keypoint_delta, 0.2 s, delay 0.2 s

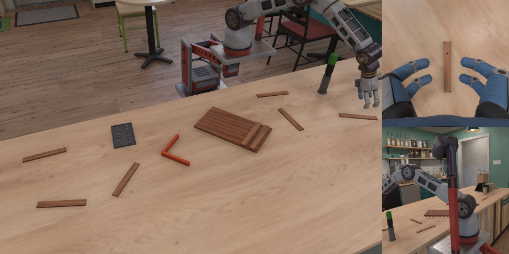R 812 843 1135, 31 95 -4, -13 0 -99, 55, tips 18 -36 135, 18 35 135, -18 35 135, -18 -35 135. Base. Camera 928, 0 66 75, 100 0 0

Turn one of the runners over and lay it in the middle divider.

R482509502516494487519493509t500504495i500494495m500494495r500506495 B500500500
